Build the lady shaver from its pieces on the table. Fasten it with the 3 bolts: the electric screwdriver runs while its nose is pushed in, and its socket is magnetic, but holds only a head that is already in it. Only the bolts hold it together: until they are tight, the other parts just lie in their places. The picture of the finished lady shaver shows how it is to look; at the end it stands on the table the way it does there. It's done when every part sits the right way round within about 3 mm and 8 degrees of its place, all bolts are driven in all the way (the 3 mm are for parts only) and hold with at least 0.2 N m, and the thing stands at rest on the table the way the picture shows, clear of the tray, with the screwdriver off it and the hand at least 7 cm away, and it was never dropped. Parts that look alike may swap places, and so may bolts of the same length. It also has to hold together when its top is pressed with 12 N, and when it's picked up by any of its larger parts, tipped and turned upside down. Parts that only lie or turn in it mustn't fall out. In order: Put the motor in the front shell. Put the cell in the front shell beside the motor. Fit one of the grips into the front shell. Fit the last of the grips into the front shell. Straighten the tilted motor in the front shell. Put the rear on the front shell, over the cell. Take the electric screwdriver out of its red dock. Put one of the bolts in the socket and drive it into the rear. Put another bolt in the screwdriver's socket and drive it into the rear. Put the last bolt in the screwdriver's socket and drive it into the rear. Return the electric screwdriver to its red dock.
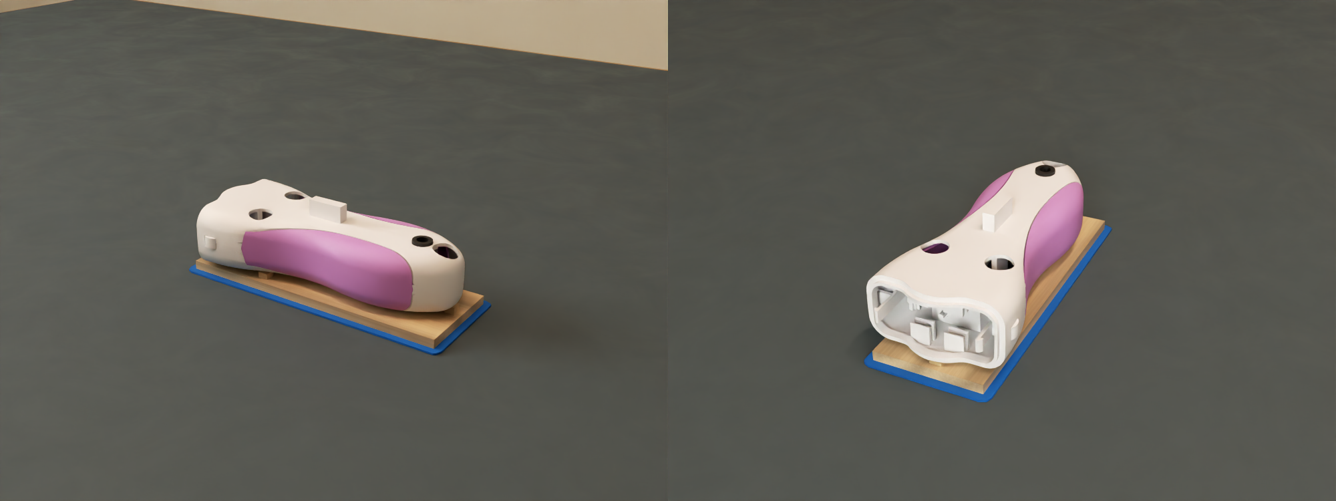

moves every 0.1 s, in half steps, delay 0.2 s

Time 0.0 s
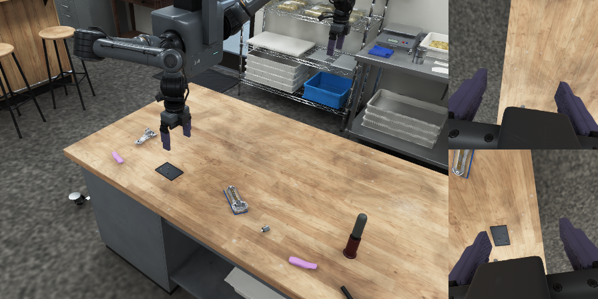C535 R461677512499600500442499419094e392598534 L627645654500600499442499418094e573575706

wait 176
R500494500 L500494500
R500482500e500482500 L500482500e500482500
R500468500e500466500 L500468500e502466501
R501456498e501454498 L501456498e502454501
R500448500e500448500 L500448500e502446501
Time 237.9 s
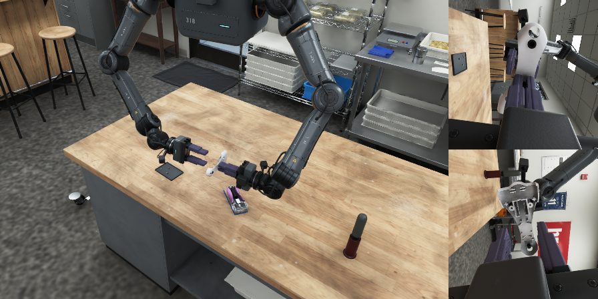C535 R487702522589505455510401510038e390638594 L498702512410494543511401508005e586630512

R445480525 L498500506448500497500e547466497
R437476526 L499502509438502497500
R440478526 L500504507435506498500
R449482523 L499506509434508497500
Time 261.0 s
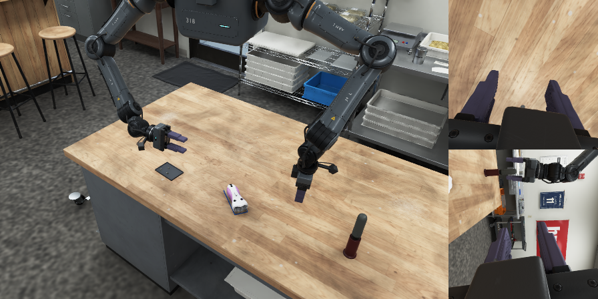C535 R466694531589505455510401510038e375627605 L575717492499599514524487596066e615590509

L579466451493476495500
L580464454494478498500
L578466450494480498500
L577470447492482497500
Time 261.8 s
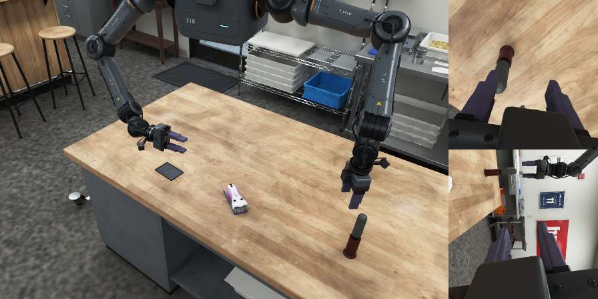C535 R466694531589505455510401510038e375627605 L610701469500600504490496599066e622576515

L522528486497496500500
L508534496
L502522501
hold
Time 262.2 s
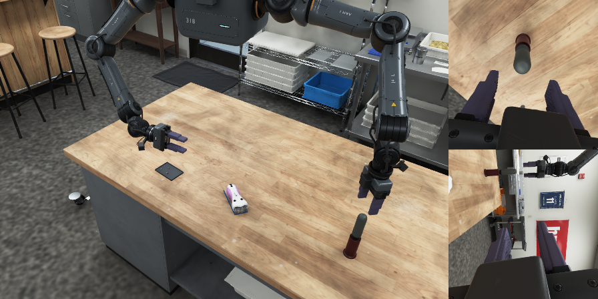C535 R466694531589505455510401510038e375627605 L620702463499600500483499599066e621578514

hold
hold
hold
hold
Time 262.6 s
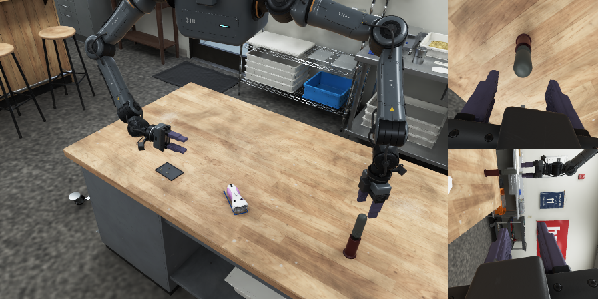C535 R466694531589505455510401510038e375627605 L621705463499600500483500599066e620579514

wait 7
L498506499500500500484
L496520499
L494534501
L494542501
L497546500
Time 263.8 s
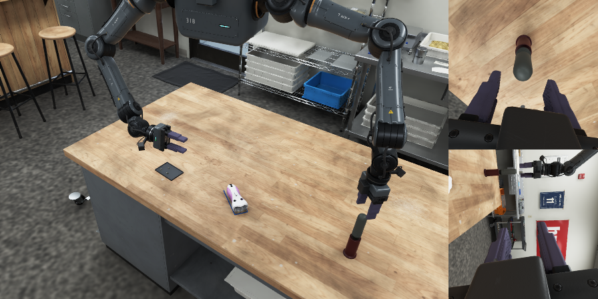C535 R466694531589505455510401510038e375627605 L620708463499600500483500599053e620581513

L500548497e480534483
L501548496
L499548494
L502548501
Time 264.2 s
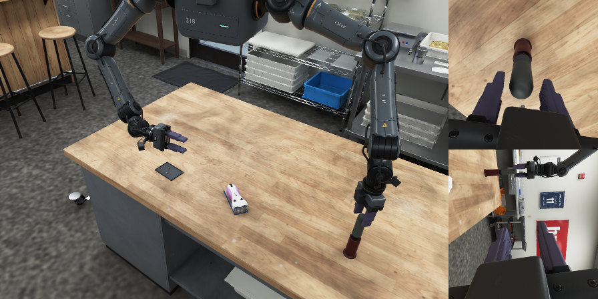C535 R466694531589505455510401510038e375627605 L620718462499600500483499599050e616588510

L500542500
L500534500
L502526501
L502518501
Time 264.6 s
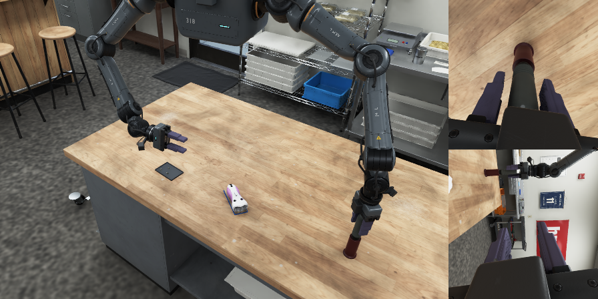C535 R466694531589505455510401510038e375627605 L620728462499600500483499599050e611597508

L502508501
L500502500
hold
L498500499500500500460
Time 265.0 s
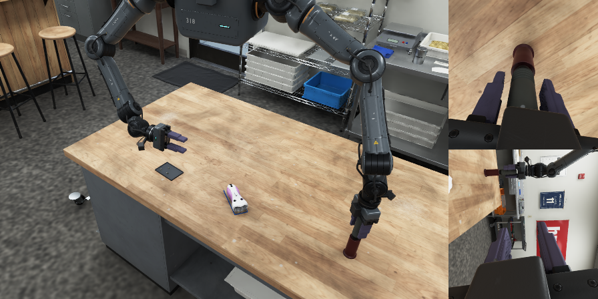C535 R466694531589505455510401510038e375627605 L620731462499600500483500599050e609601507

L498500499500500500460
L500500500500500500460
hold
L500500500500500500460
